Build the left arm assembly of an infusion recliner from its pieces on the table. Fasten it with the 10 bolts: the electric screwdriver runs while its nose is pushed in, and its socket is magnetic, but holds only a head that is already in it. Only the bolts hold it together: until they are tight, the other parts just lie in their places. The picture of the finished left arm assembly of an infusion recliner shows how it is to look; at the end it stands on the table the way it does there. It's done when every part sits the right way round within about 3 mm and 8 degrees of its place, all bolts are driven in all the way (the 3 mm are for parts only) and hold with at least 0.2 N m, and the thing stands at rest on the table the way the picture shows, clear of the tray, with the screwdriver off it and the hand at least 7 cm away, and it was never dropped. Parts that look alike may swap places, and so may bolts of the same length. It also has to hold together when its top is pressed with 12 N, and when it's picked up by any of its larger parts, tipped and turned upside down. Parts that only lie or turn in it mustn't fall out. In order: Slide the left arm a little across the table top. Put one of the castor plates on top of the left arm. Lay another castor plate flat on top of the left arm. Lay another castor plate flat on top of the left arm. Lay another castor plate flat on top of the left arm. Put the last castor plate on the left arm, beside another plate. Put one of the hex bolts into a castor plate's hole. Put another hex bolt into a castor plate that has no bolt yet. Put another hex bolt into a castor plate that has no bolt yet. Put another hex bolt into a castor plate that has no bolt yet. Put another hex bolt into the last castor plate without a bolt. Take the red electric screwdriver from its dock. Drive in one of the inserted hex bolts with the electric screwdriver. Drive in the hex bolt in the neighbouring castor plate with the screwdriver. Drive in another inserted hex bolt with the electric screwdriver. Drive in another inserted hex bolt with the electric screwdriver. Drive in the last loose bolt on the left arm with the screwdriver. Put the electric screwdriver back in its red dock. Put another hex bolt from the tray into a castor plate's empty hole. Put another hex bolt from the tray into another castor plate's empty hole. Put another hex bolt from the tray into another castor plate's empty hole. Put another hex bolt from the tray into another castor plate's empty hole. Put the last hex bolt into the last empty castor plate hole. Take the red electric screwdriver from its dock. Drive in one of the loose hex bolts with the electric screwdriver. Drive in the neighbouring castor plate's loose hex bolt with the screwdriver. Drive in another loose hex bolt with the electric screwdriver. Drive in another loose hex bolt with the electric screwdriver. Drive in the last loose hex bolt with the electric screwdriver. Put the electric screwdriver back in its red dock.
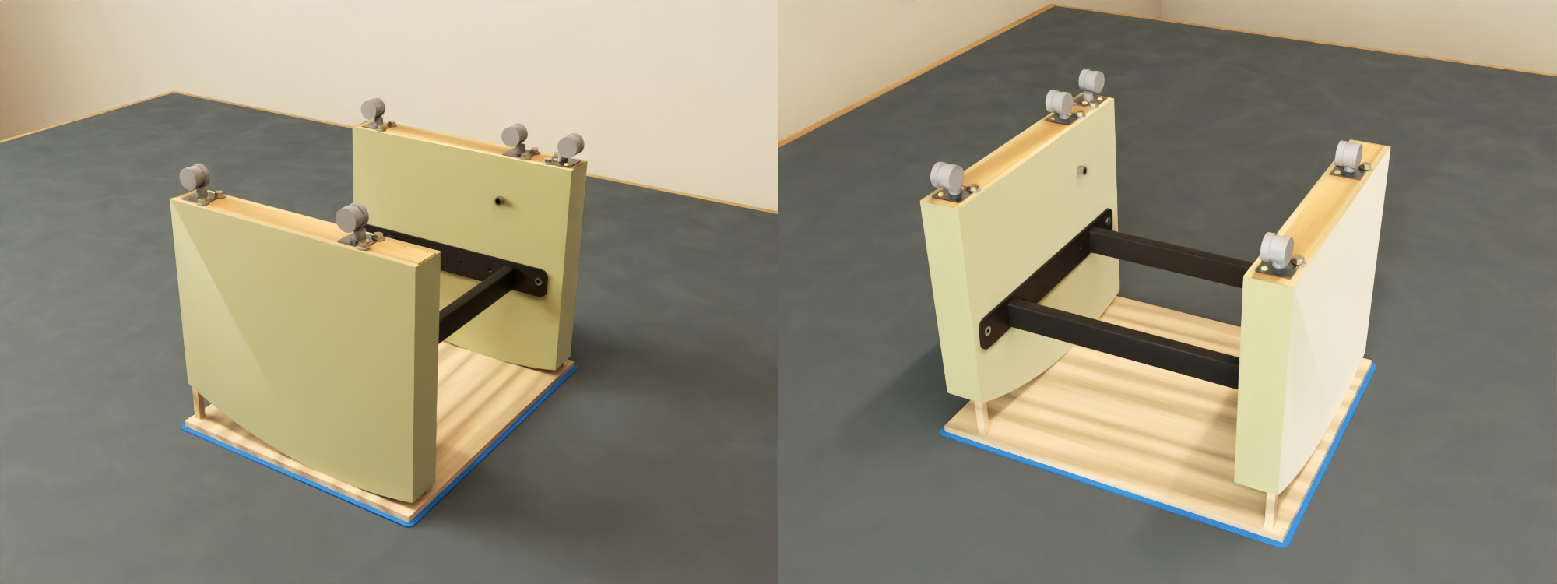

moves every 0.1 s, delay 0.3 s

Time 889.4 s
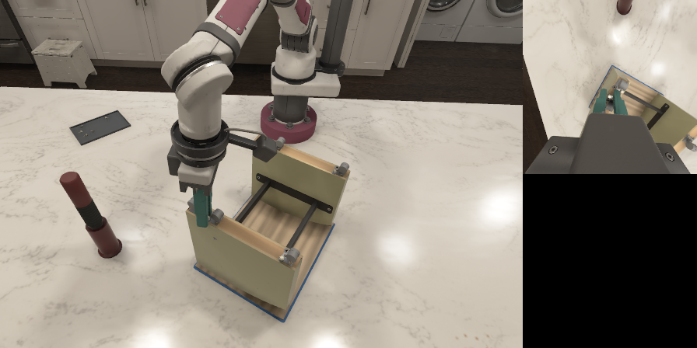C546 R477607326493600501512500599012

R474489510501498517500
R464500514501496523540
R460505516500493525540
R460507515499490524540
R459509513499487522531
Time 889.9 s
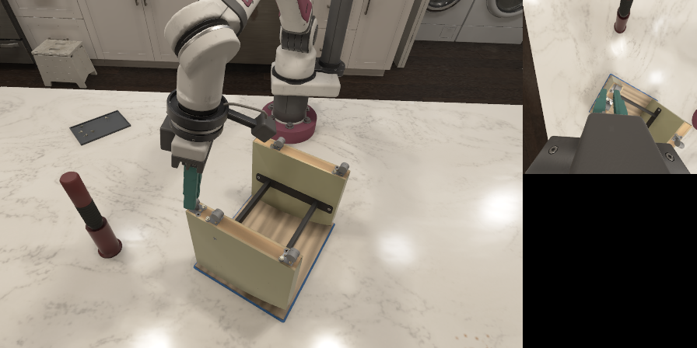C546 R471599328479598501511502599012

R459510512500485519500
R459512513500482515500
R460514513500480512500
R461515513500479508500
R465516510500481504500
